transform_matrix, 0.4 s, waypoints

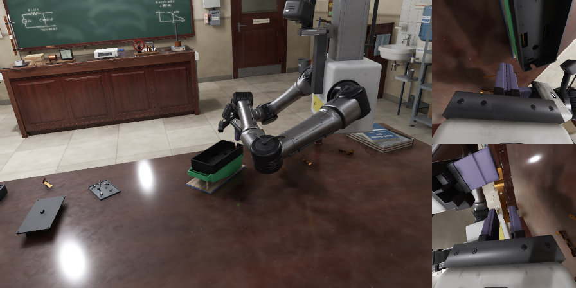R 396 -12 227, -45 88 -18, -3 -21 -98, 22. L 441 60 221, 10 -15 -98, 46 -87 18, 0. Base. Camera 474 1374 779, 5 -91 -41, -100 -3 -6
right matrix: 0.893 -0.026 -0.449 0.396 0.434 -0.211 0.876 -0.012 -0.117 -0.977 -0.177 0.227; gripper: 0.022
left matrix: 0.883 0.459 0.099 0.441 0.470 -0.869 -0.153 0.060 0.016 0.181 -0.983 0.221; gripper: 0.000
base: 0.000 0.000 0.000

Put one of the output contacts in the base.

right matrix: 0.894 -0.018 -0.448 0.385 0.434 -0.215 0.875 0.009 -0.112 -0.976 -0.184 0.222; gripper: 0.020
left matrix: 0.883 0.460 0.098 0.441 0.470 -0.869 -0.153 0.060 0.015 0.181 -0.983 0.221
